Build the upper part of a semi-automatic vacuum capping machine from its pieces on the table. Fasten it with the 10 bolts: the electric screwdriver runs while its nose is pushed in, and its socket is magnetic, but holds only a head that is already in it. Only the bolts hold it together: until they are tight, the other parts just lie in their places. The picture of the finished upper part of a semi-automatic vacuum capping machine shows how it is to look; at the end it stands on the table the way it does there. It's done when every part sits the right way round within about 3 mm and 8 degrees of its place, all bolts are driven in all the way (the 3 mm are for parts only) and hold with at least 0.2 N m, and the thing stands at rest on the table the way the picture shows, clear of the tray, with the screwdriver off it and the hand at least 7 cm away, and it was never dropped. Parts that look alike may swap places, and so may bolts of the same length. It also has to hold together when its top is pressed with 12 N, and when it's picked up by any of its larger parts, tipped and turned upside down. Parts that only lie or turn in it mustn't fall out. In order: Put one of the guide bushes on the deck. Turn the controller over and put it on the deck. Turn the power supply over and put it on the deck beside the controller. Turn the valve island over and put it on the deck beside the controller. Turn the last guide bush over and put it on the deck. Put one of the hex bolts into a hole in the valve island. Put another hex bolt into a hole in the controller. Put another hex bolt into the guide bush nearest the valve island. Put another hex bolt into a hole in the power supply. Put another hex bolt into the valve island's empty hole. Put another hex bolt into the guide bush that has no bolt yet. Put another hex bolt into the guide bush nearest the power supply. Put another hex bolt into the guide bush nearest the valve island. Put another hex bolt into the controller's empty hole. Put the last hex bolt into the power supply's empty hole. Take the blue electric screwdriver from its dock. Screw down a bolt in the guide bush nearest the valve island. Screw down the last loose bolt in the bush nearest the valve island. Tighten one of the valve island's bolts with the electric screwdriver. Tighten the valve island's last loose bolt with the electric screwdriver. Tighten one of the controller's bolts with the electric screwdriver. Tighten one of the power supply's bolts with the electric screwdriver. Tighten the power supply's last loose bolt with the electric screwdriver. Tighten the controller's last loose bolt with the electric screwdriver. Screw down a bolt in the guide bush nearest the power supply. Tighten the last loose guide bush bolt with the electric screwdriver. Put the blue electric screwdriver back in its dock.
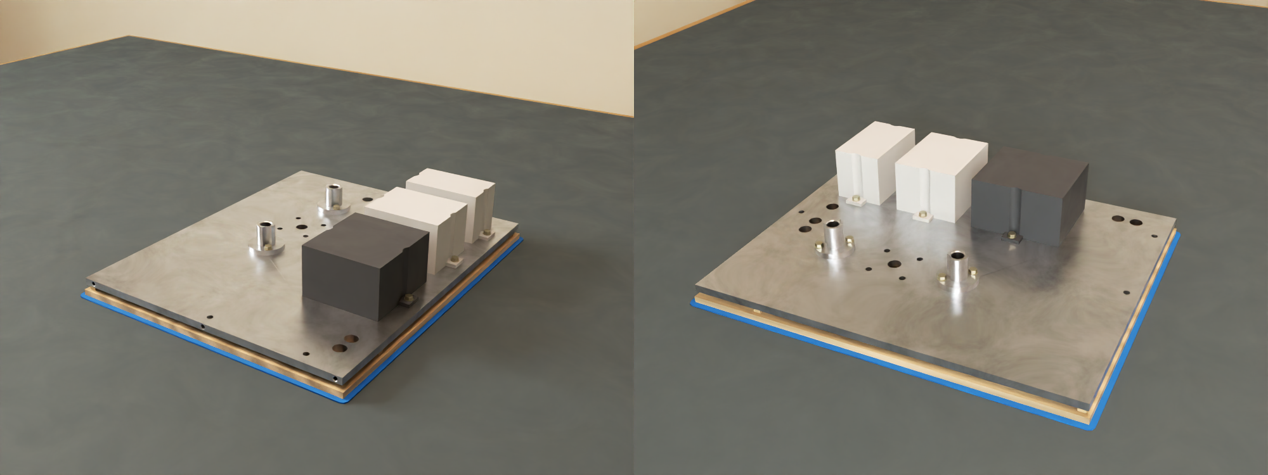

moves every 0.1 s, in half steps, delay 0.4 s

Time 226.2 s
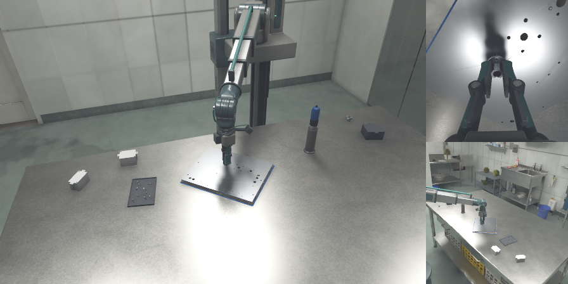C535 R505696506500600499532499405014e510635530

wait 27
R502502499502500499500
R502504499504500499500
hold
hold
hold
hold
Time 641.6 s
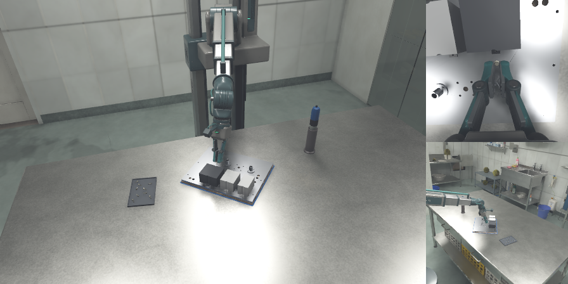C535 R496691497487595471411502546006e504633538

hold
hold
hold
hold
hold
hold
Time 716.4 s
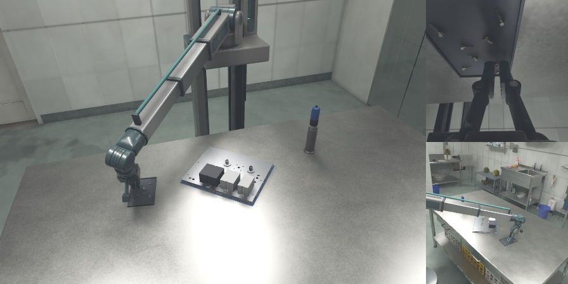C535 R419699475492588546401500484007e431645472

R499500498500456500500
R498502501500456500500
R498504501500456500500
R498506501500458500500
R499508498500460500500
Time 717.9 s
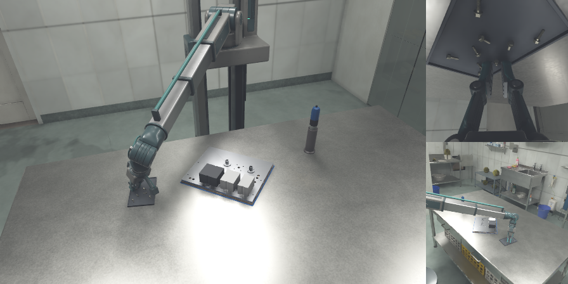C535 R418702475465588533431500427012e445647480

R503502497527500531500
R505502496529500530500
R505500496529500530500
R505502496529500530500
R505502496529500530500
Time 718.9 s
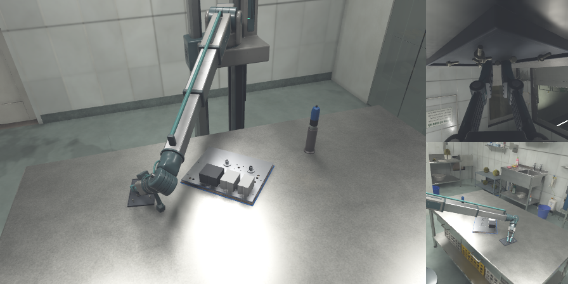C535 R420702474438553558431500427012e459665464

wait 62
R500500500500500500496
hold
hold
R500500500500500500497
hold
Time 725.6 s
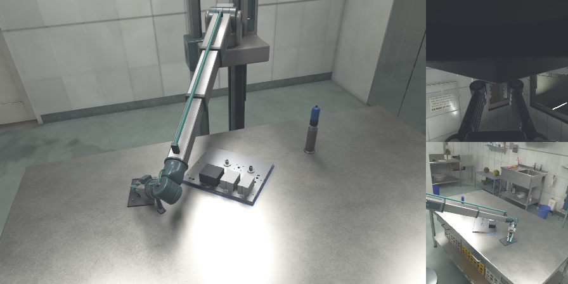C535 R420703473435547561431500427012e461669463

hold
R500498500
R499482498498500501500
R501462497492502501500
R513438500482502502500
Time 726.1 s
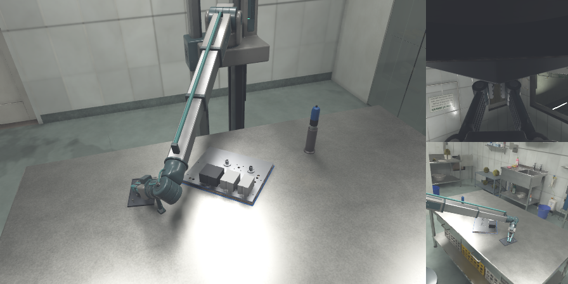C535 R420703473435547561431500427006e461669463

R527426504470504504500
R546426510460504505500
R561432513455504505500
R574444517453504504500
R580454517452504502500
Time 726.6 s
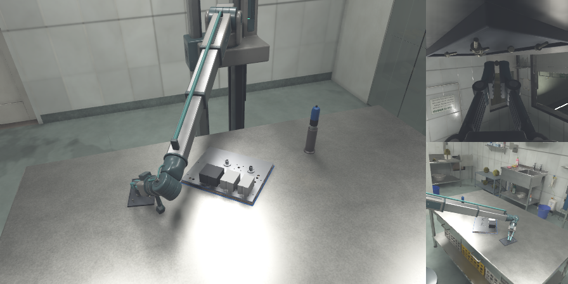C535 R421696473436550558431495428006e462659465

R584464516452506502500
R584470516451508500500
R583476514453512497500
R584480516452512495500
R581482514453514493500
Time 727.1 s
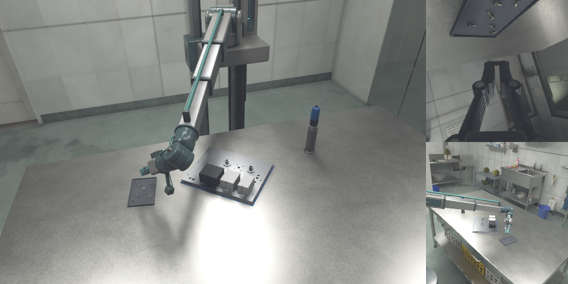C535 R434683476436564541429471436006e476641478

R582486516454514490500
R582488516454516488500
R582490518456518488500
R582490518457518485500
R580492517459520485500
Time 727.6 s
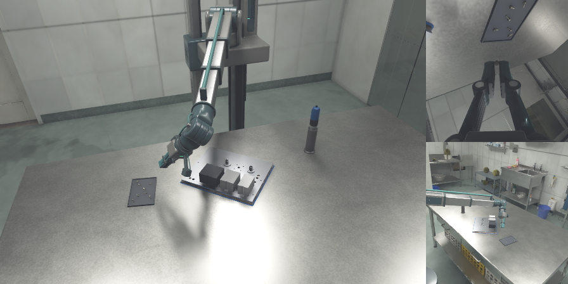C535 R452678479440577522424453455006e489630493

R578496518458520483500
R580498517460522482500
R582500516461522480500
R584502518462524477500
R586504517464524476500
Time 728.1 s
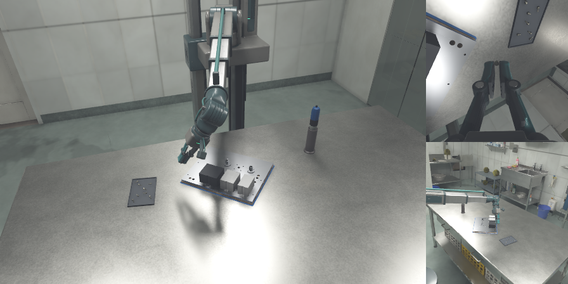C535 R468676483449586504415451481006e499624507

R589508518466526474500
R591512517467526473500
R593516517469526471500
R596526516473526469500
R600536514476526468500
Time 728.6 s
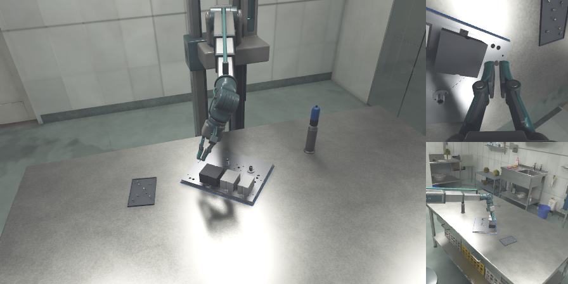C535 R486676486461591487408462508006e508622520

R592548510481526470500
R577558503486524473500
R551564495493520479500
R525562487496518482500
R507556485
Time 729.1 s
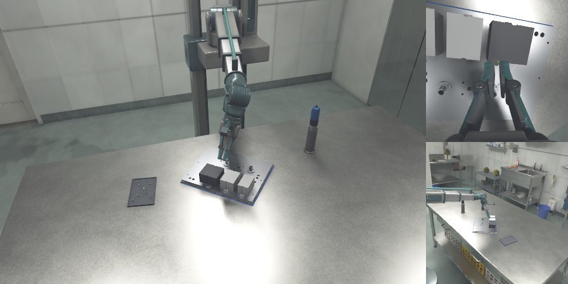C535 R505681490477594473406486532006e517626530

R499546484
R496532489499502498500
hold
hold
R500500500
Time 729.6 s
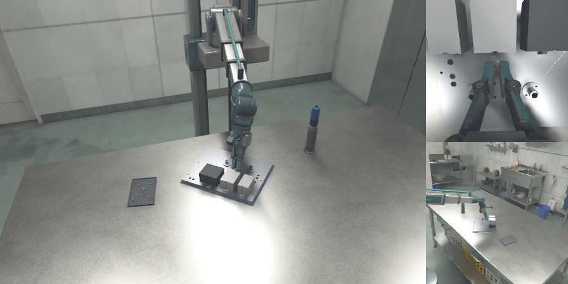C535 R513693488485595471410500544006e519636529

hold
hold
hold
hold
hold
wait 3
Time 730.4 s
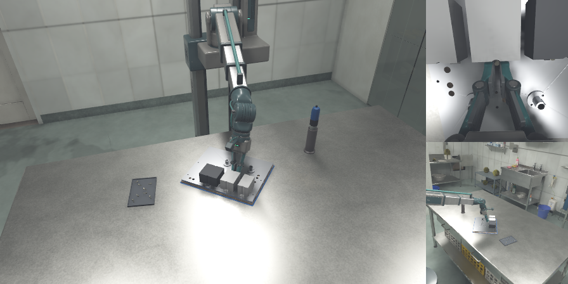C535 R513696487486595471410500545006e519638528

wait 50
R499502498501502502500
R499504496
hold
hold
hold
hold
hold
hold
hold
hold
hold
hold
hold
R500502500
R500506500
R500510500
R500510500
R500508500
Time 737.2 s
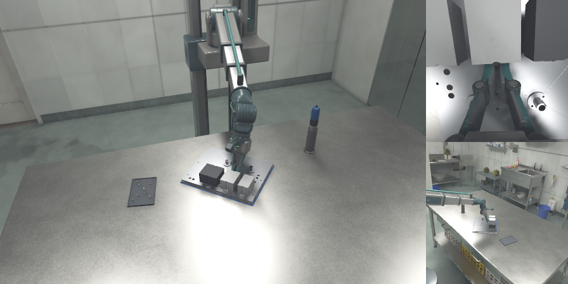C535 R513697486485595472411499545006e519638527

hold
hold
hold
hold
hold
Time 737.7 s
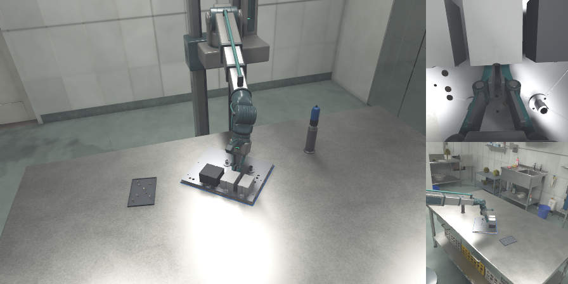C535 R513699486485595471411499545006e519639527

hold
hold
hold
hold
hold
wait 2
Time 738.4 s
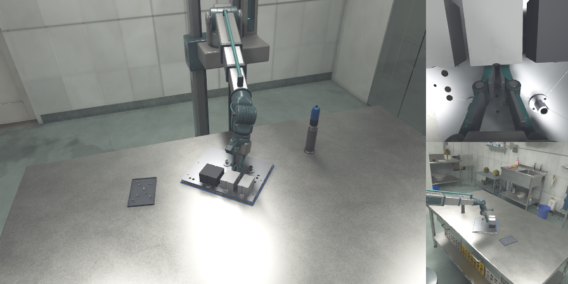C535 R513699486485595471411499545006e519639527

hold
hold
hold
hold
hold
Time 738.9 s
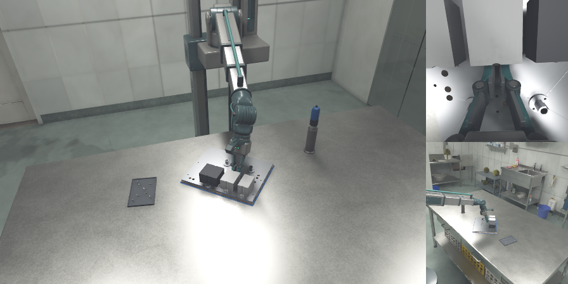C535 R513699486485595471411499545006e519639527

hold
hold
hold
hold
hold
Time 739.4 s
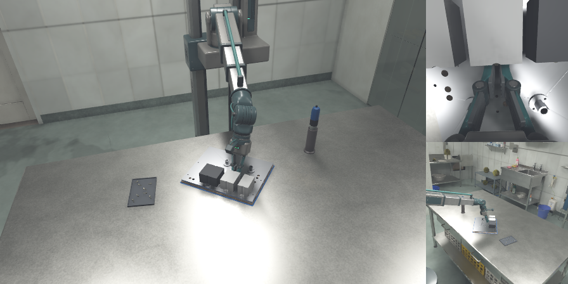C535 R513699486485595471411499545006e519639527

hold
hold
hold
hold
hold
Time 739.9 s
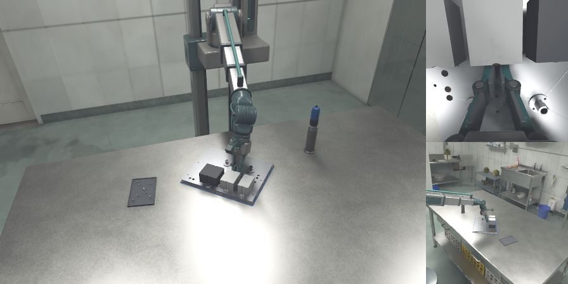C535 R513699486485595471411499545006e519639527

hold
hold
hold
hold
hold
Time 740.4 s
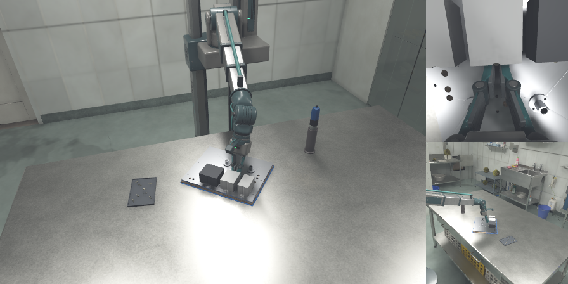C535 R513699486485595471411499545006e519639527

hold
hold
hold
hold
hold
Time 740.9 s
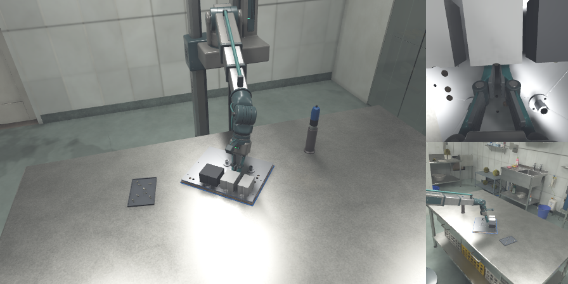C535 R513699486485595471411499545006e519639527

hold
hold
hold
hold
hold
hold
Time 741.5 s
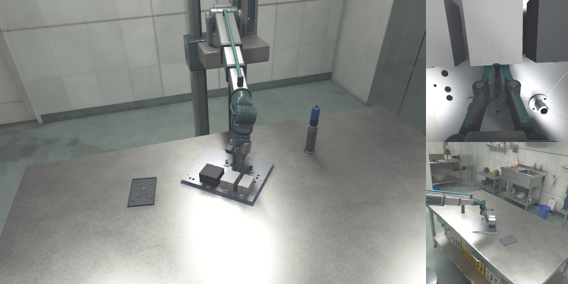C535 R513699486485595471411499545006e519639527

hold
hold
hold
hold
hold
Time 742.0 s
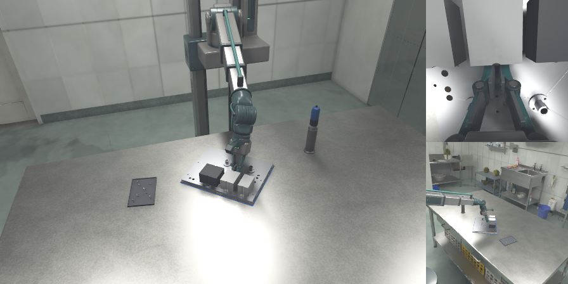C535 R513699486485595471411499545006e519639527

hold
hold
hold
hold
hold
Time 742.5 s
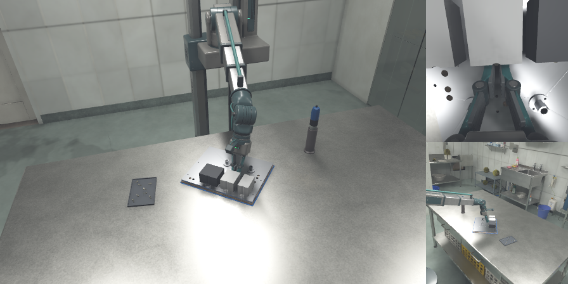C535 R513699486485595471411499545006e519639527

hold
hold
hold
hold
hold
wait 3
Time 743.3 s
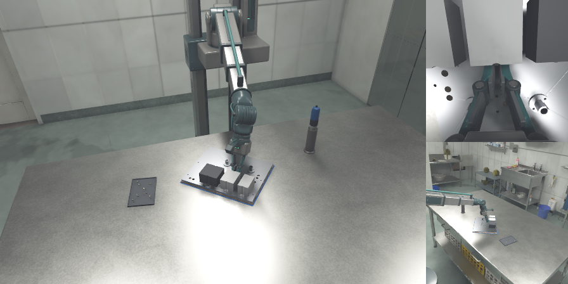C535 R513699486485595471411499545006e519639527

R500500500500500500506
hold
hold
hold
R501490504500502500512
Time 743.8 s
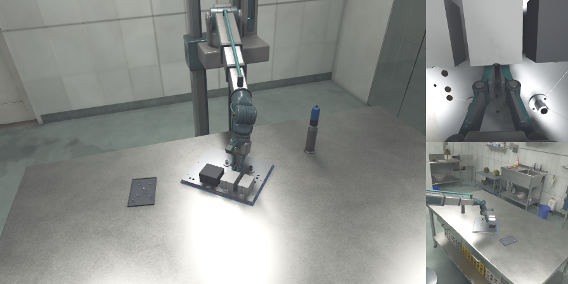C535 R513699486485595471411499545006e519639527

R504468511499502498500
R496448520499508492500
R476436529499516485500
R451440536501526478500
R430450537504532473500
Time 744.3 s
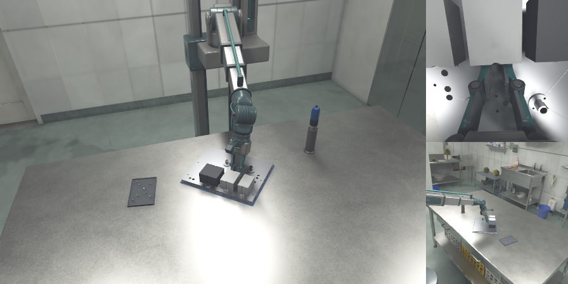C535 R513698487485595472411499546025e519638528

R420460532505536471500
R415472525507538470500
R415478519509538470500
R417484516509538470500
R418488513510536469500
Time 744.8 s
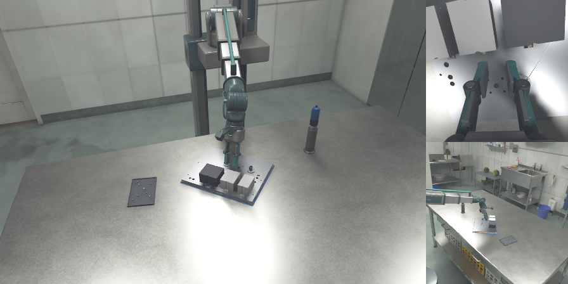C535 R505686493493596474419510558024e507627533

R418492509510536469500
R420494506510536467500
R421494504510536467500
R420494502510534467500
R422494499510534467500
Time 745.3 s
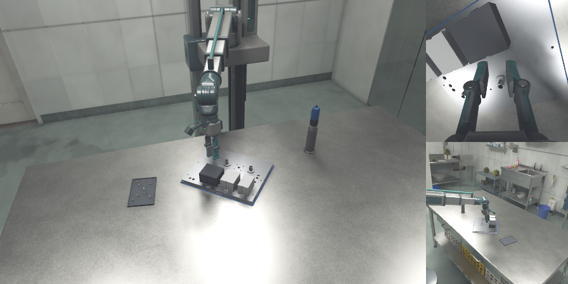C535 R487682497508598480441521578024e484624533

R421496498509532465500
R420498496509532465500
R419500492508530463500
R418500490508530463500
R417502486508530461500
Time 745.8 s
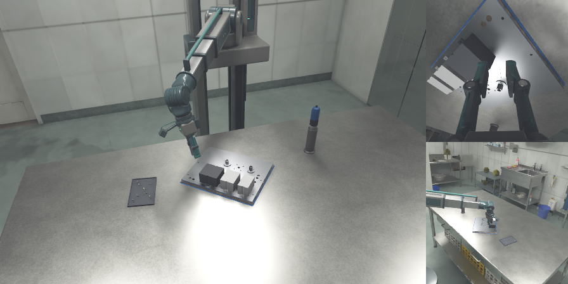C535 R471681498526595482469526591024e461624531

R416502484508528461500
R416504482507528459500
R415506481507526459500
R414508477509524459500
R411512474508522457500
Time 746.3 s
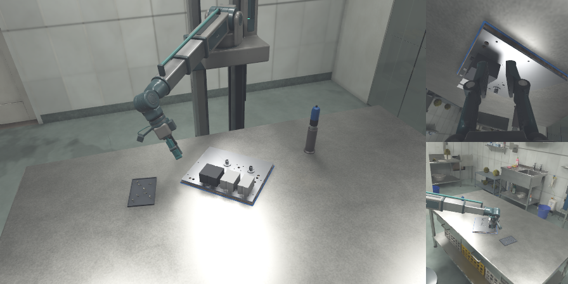C535 R454681496547586480497525597024e436629530

R409516468508522457500
R405524463507520458500
R407530458505518460500
R416542459506514462500
R435550465506510468500
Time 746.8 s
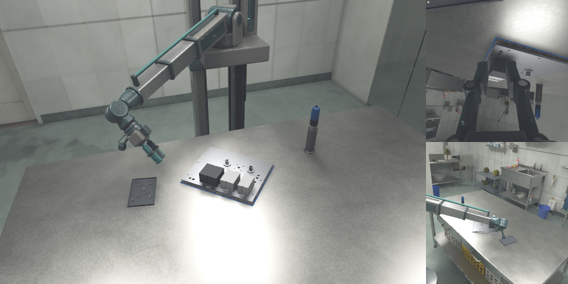C535 R436683491566571474520516597024e410639526

R457554474505508473500
R478552486506504481500
R491548492502502489500
R497538497
hold
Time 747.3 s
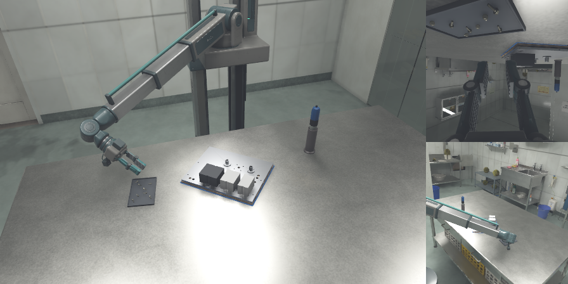C535 R419691484580552469534505594024e388656520

hold
R500502500
hold
hold
hold
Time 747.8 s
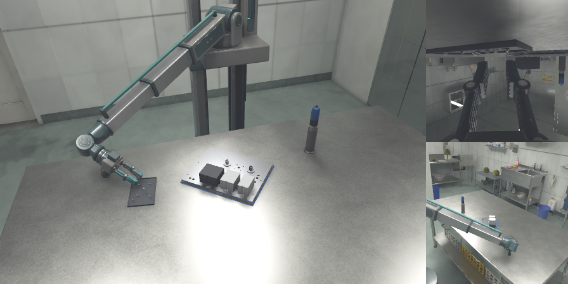C535 R417699482583547469535501594024e385665519

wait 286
R500502500502500499486
R502508499
R502518499
R502520499500498500500
R502518499
R502512499
hold
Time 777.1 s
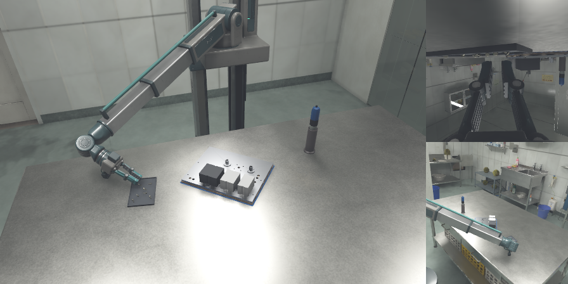C535 R417700482583547469535500594011e385666518

R500504500
hold
hold
hold
hold
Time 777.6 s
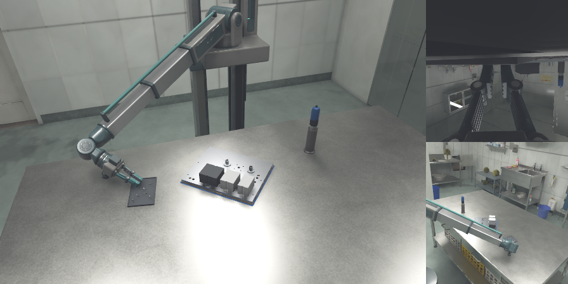C535 R417703482583547470534500594010e386668518

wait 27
R500500500500500500496
hold
hold
hold
hold
R503484501501500502500
R507460502499500504500
R524436509502498512500
R548424515503494522500
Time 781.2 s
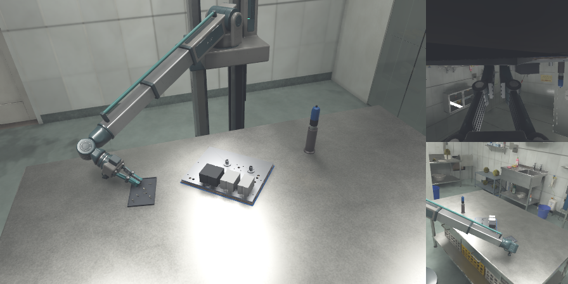C535 R417703482583547470534500594007e385668518

R575428523507490533500
R598440527512488540500
R610454532513486544500
R615466534513486544500
R614474535511486545500
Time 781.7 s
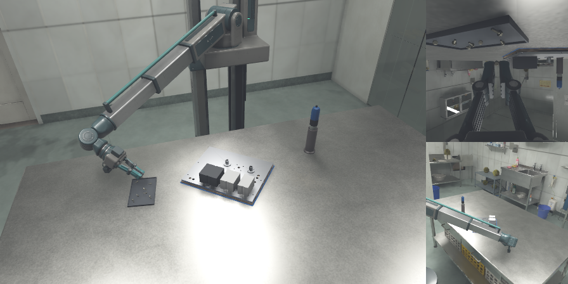C535 R423691484578556473532502595007e394653519

R610480532511486545500
R608486532509484545500
R608490531507484546500
R605492529506482547500
R603492528506482547500
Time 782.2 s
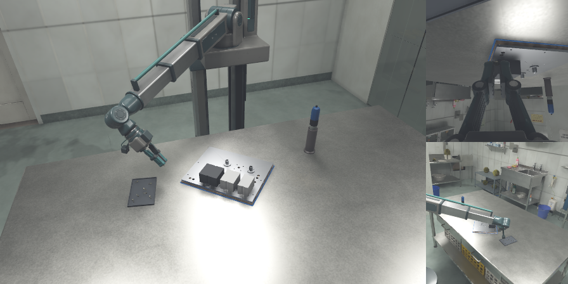C535 R447684491558580485522502598007e426634521

R601494529503480546500
R601494531501480546500
R604496532499478545500
R603498530498478543500
R605502527495476542500
